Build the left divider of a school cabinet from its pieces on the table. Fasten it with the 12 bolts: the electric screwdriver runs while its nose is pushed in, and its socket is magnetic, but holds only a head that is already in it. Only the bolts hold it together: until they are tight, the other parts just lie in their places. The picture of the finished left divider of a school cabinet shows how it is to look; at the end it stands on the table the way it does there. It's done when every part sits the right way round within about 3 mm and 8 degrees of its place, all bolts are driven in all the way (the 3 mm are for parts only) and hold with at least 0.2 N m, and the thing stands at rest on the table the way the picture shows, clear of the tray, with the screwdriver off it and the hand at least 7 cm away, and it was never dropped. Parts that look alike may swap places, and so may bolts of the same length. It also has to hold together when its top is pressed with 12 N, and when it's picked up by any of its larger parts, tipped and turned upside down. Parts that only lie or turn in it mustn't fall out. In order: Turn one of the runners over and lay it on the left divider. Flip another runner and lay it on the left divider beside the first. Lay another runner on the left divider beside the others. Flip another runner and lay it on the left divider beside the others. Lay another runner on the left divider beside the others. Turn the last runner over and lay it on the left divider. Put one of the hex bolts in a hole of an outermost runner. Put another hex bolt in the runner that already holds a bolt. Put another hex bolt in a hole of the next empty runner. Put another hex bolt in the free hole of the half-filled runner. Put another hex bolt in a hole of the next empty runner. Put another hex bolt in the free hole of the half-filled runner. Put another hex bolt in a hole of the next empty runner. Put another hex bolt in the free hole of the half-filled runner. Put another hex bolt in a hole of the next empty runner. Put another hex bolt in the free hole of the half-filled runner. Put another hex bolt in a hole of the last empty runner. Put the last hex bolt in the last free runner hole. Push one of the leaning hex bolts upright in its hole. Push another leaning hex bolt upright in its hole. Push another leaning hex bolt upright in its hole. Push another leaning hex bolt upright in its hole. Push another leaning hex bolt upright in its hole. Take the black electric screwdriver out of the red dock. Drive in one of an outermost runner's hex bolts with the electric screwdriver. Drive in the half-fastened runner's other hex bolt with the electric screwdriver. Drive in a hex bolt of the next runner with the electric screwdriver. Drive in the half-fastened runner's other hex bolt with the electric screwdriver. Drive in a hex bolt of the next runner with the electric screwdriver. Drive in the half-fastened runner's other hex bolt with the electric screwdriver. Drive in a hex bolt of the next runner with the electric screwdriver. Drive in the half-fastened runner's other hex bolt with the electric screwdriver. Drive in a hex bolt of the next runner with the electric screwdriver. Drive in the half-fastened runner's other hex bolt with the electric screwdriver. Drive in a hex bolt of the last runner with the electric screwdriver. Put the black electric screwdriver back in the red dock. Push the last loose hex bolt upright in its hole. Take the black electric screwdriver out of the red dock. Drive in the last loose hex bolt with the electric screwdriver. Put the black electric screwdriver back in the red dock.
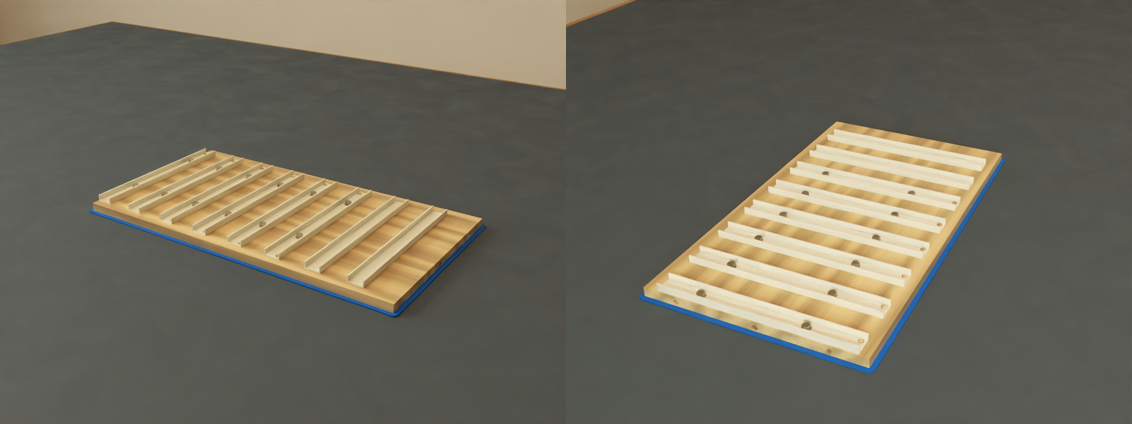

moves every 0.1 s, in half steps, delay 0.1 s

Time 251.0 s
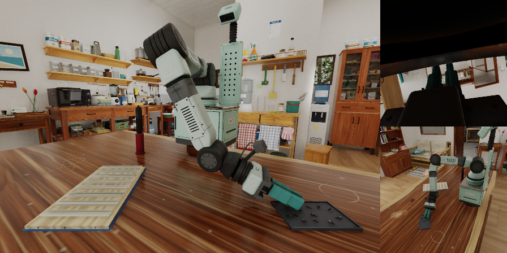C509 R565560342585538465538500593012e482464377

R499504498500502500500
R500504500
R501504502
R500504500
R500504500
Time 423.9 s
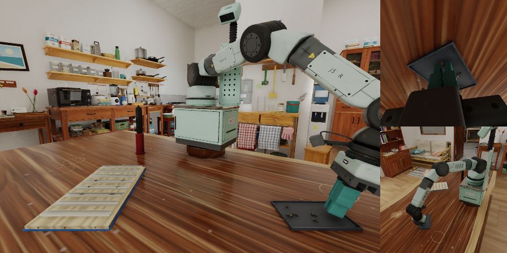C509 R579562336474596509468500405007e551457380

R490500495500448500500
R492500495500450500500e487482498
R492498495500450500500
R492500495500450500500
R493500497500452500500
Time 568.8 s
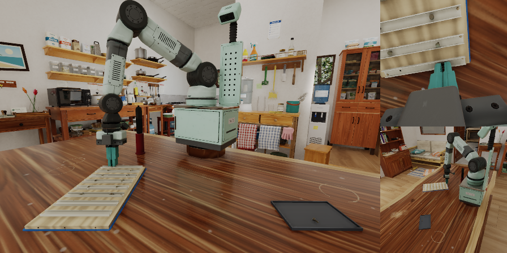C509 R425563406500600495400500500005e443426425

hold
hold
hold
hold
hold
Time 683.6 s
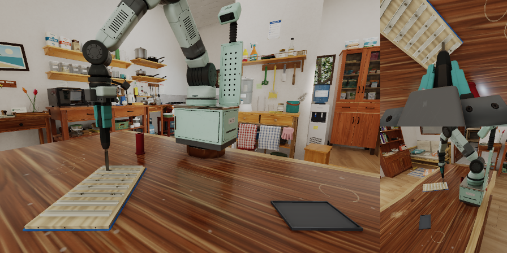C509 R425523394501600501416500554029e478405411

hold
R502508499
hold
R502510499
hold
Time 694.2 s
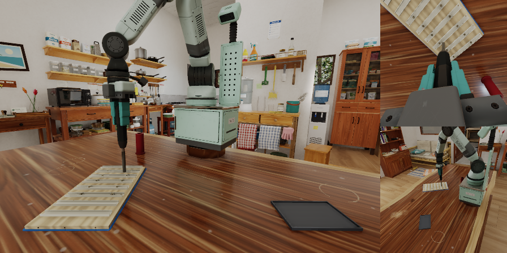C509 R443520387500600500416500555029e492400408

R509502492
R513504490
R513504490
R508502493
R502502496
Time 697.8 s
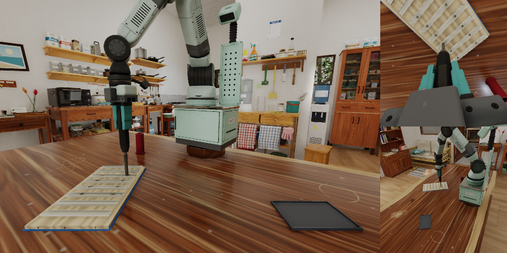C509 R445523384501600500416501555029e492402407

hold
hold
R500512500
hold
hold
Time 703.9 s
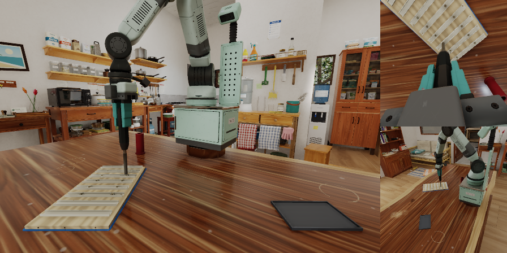C509 R445521384500600499416500555029e493401408

hold
hold
hold
hold
hold
hold
hold
R501498502
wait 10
R500500500
hold
R500502500
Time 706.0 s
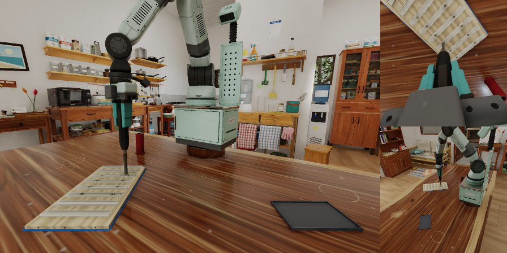C509 R445521385500600499416500555029e493400408

R500502500
R500502500
hold
hold
hold
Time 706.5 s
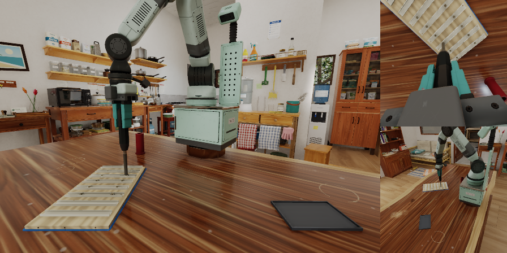C509 R445522385500600500416500555029e493401408

R500502500
hold
hold
R502502499
R502504499
R502508499
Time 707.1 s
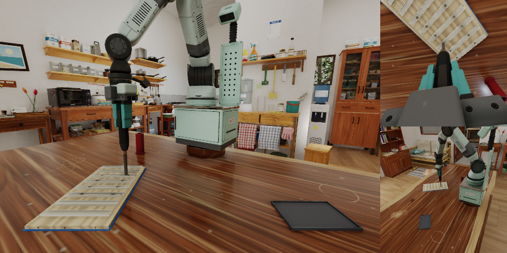C509 R445522385500600500416500555029e493401408

R502510499
R503512501
hold
R500510500
hold
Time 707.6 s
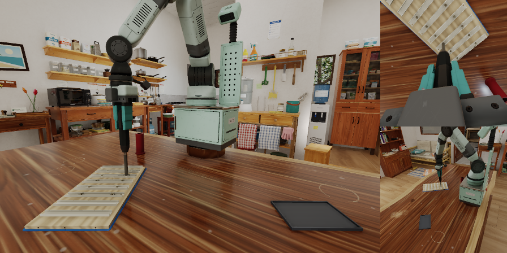C509 R445523385500600500416500555029e492401407

hold
hold
R500508500
hold
hold
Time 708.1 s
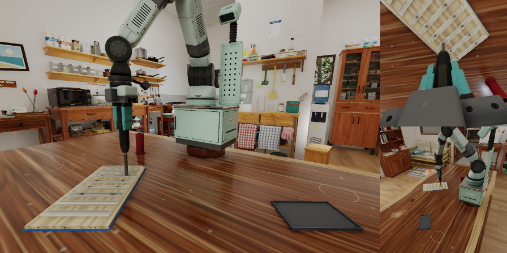C509 R445524385500600500416500555029e492402407

hold
hold
R500508500
hold
hold
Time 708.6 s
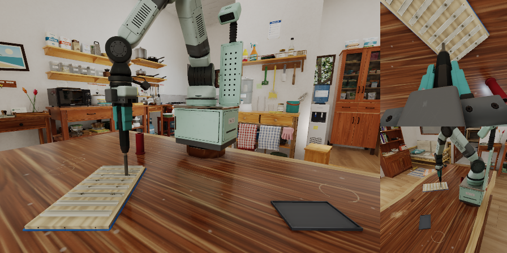C509 R445524385500600500416500555029e492402407

hold
hold
hold
hold
R501506502
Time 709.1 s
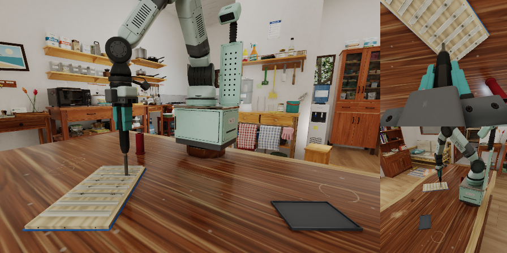C509 R445524385500600500416500555029e492402407

hold
hold
hold
hold
hold
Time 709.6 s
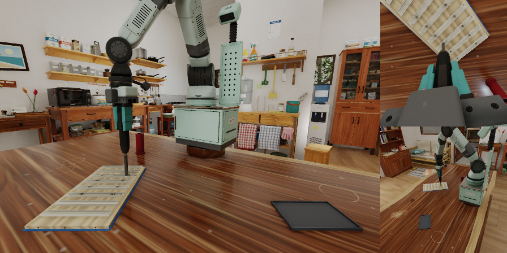C509 R445524385500600500416500555029e492402407

hold
hold
hold
hold
hold
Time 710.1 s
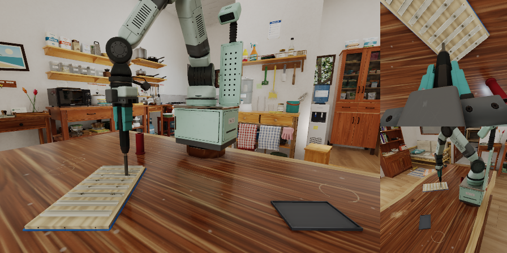C509 R445524385500600500416500554029e492402407

hold
hold
hold
hold
hold
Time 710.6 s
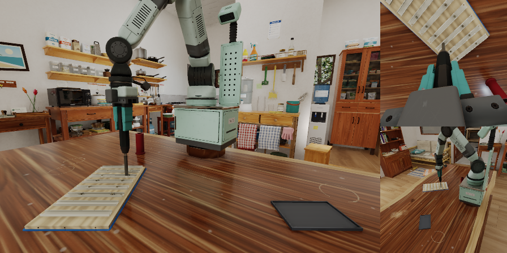C509 R445524385500600500416500555029e492402407

hold
hold
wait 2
R498504501
R497500502499500498500
R485500502500500488500
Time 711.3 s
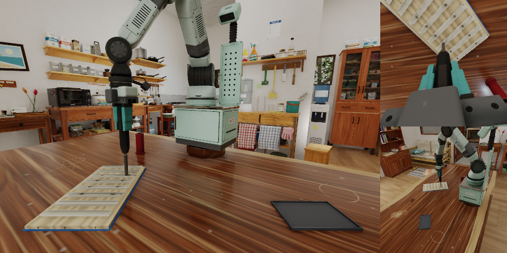C509 R445524385501600499416501555029e491402407

R464504503501500474500
R451508504500500465500
R448512506500500465500
R446516504502500464500
R446518504502500464500
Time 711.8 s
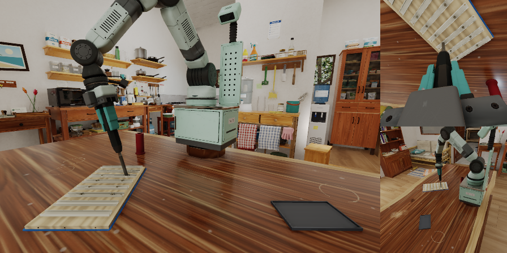C509 R434525385528596499420524555029e475410407

R460514503501500474500
R479504501502500487500
R495494499
R500488500
R500488500
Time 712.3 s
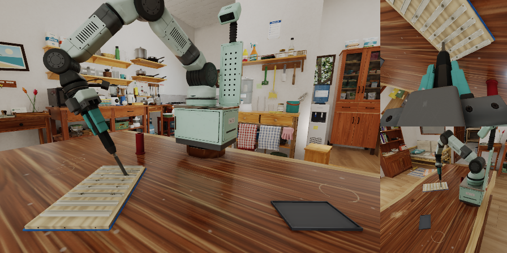C509 R428526385543590500425536555029e461421406

hold
hold
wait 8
R500494500499500503500
R497484499500500512500
R496476498500500523500e545464497
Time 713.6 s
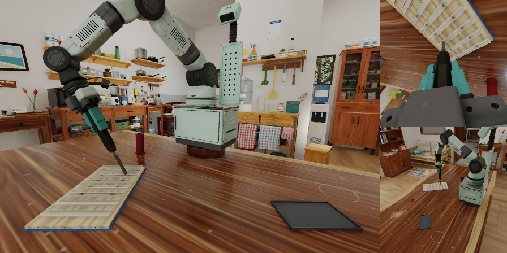C509 R427524385541591499424535555029e464418407

R500474493500500531500
R503478489500500535500
R504484491500500535500
R503490493501500532500
R501496495501500529500
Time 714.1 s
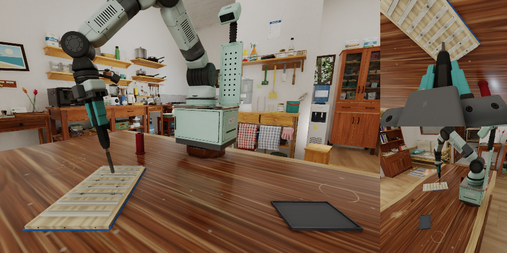C509 R428520383513599499417511555029e479407406

R501500495501500521500
R501500497499500510500
R502498499499500503500
hold
hold
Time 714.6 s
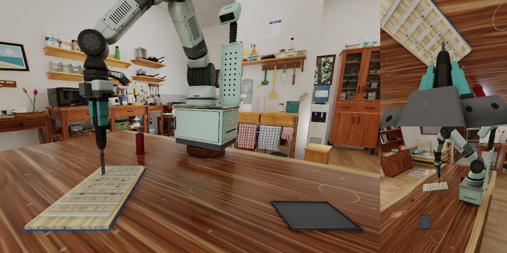C509 R428520383500600499416500555029e484406406

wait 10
R499498503
R495500508
R490500511
R488502512
R492504510
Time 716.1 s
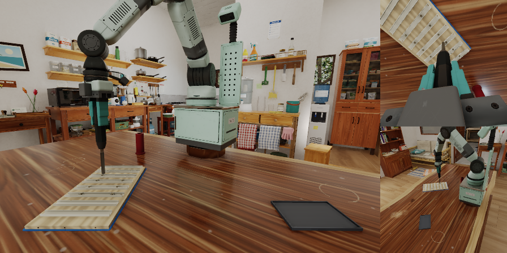C509 R427520384500600499416500555029e482406406

R494506506
hold
R498500501
hold
hold
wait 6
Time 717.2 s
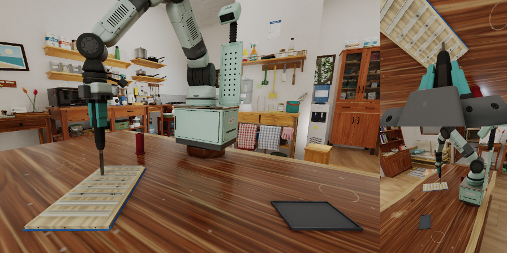C509 R425521385500600499416500555029e481406406

R497498499
R497500499
R500502500
hold
R501502502
R500502500
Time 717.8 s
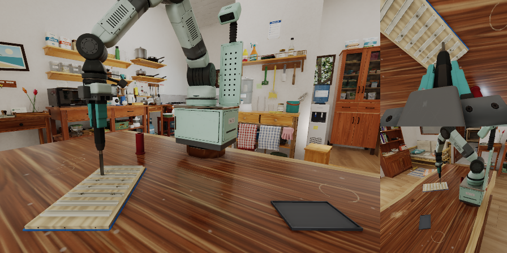C509 R425522385500600499416500555029e481407406

hold
R500504500
hold
R500506500
R500510500
R502510499
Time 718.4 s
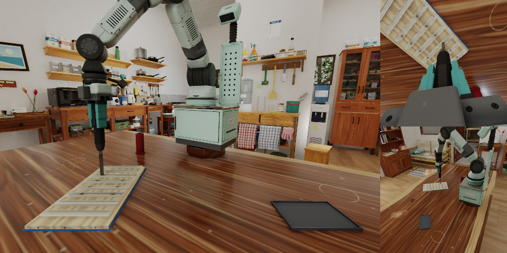C509 R425522385500600499416500555029e480407406

R503510501
hold
R498508501
hold
R500508500
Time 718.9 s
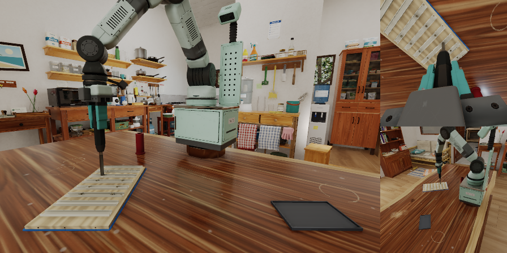C509 R425523385500600499416501555029e480408406

R500508500501500502500
hold
R500508500
hold
hold
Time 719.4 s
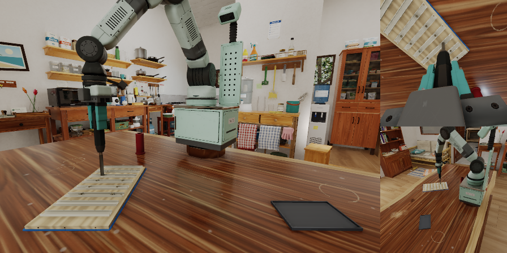C509 R425523385500600499416501555029e480408406

R500508500
hold
R500508500
hold
R502508499
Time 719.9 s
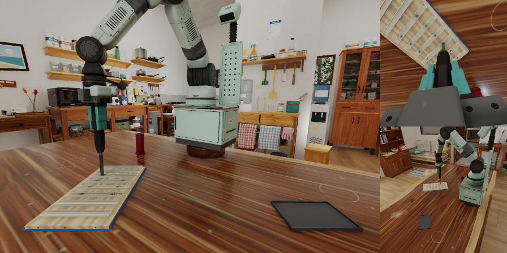C509 R425524385500600499416501555029e480408406

hold
hold
hold
hold
hold
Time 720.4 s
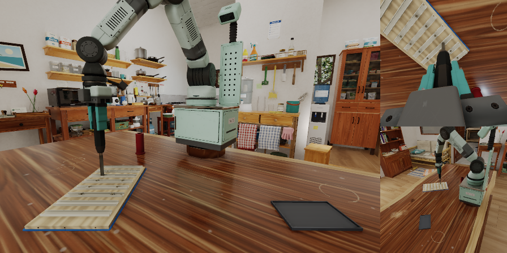C509 R425524385500600500416500555029e480408405

hold
hold
hold
hold
hold
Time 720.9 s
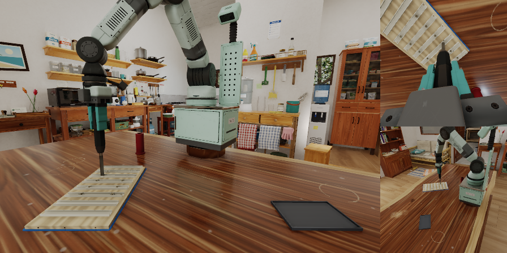C509 R425524385500600500416500555029e480408405

hold
hold
hold
hold
hold
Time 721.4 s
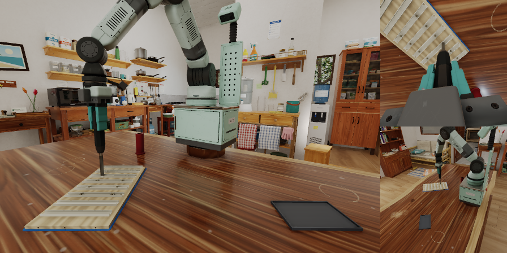C509 R425524385500600500416500554029e480408405

hold
hold
hold
hold
hold
hold
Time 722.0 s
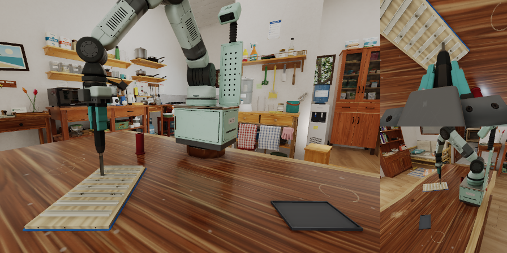C509 R425524385500600499416500555029e480408405

hold
hold
R502502499501500502500
R511498498502500508500
R530500496503500521500
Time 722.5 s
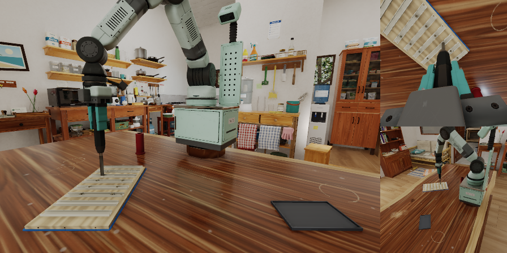C509 R426524385499600500416499555028e482407405

R547506493505500532500
R551510492506500536500
R551512492506500536500
R549516492507500535500
R544516492506500534500
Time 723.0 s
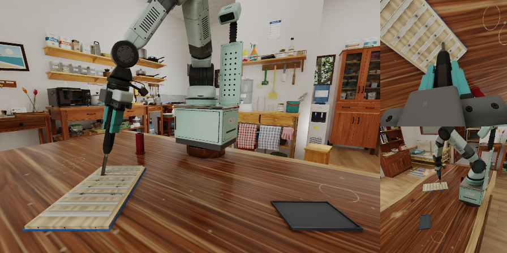C509 R437525383472596504420474554029e502406399

R524508497502500520500
R504498500
R497492499
R497488499
hold
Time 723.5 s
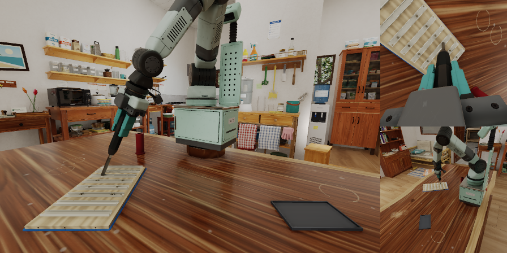C509 R442526382457590506425461553029e518411394

hold
hold
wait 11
R501488497499500494500
R500478493497500483500
R501474490496500474500e449468531
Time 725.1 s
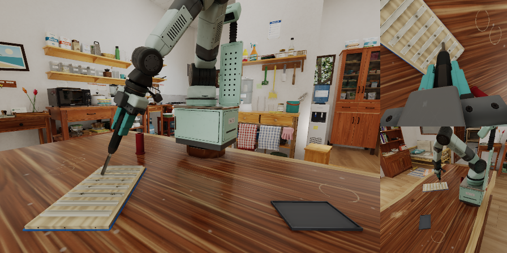C509 R442525382459591506425462554029e517409395

R502478487495500468500
R502482487494500464500
R500486488494500464500
R498492489495500468500
R499500491494500475500
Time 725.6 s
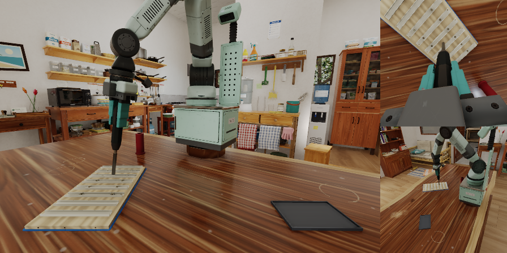C509 R443519379490600502417491555029e498403404

R499502494496500486500
R501500497499500494500
hold
R500498500
hold
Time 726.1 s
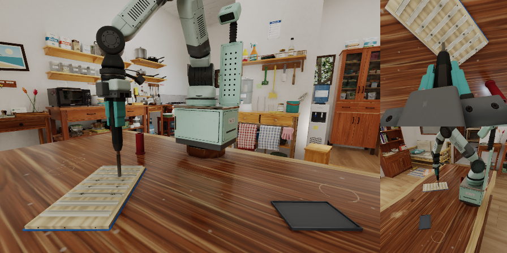C509 R443520378500600500416500555029e494403405

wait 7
R504500495
R509502492
R511504491
R512504493
R509504495
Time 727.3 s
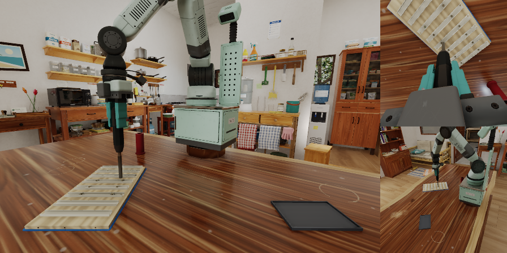C509 R445521376500600500416500555029e495404404

R502502496
hold
R500498500
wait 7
R499500498
hold
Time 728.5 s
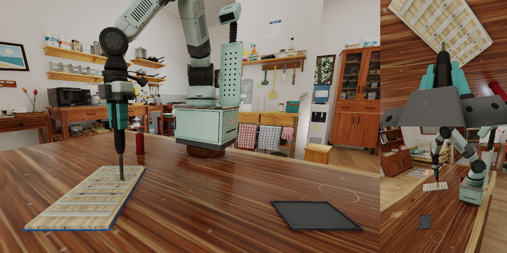C509 R445521375500600500416500555029e495404403

hold
R500500500
Re506504494
R500502500
R503504501
hold
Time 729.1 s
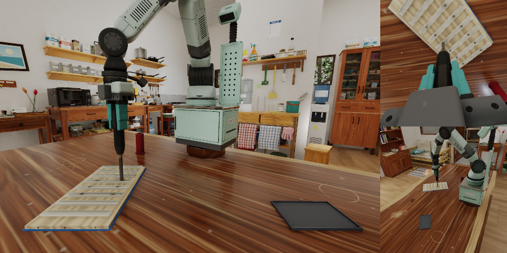C509 R445522375500600500416500555029e495405402

R503506501
R501508502
R501510502
R501512502
R500512500
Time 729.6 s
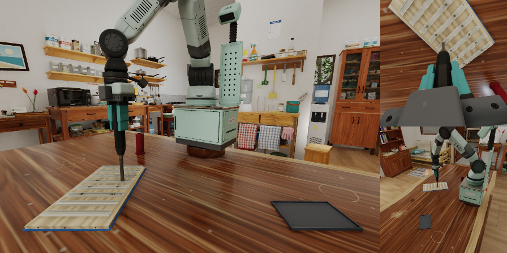C509 R446522375500600499416501555029e495405402

hold
R498510501
hold
hold
R501512502
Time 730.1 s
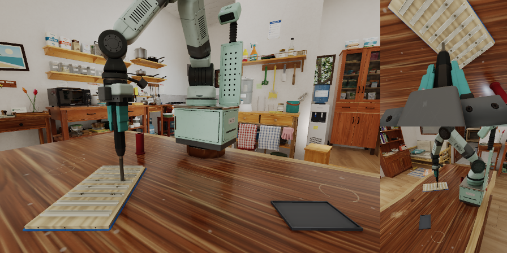C509 R445523375501600499416501555029e495405402

hold
hold
R500512500
hold
hold
